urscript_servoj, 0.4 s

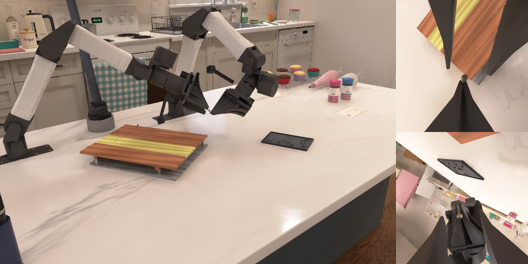R joints 68 32 91 -8 107 -35, 353 216 873, 60 69 -41, -74 27 -62, 40. L joints -18 21 107 62 35 29, 373 241 865, 16 -81 -56, -72 29 -63, 2. Camera 1176 -420 1209, -75 55 -37, 60 80 -3
servoj([1.1787, 0.5575, 1.5970, -0.1395, 1.8655, -0.6044]) # right
rq_move(120) # right
servoj([-0.3115, 0.3579, 1.8694, 1.0785, 0.6042, 0.5051]) # left
rq_move(249) # left

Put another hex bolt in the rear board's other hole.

servoj([1.1769, 0.5650, 1.5870, -0.1417, 1.8715, -0.6062]) # right
servoj([-0.3116, 0.3568, 1.8709, 1.0785, 0.6037, 0.5058]) # left
rq_move(254) # left
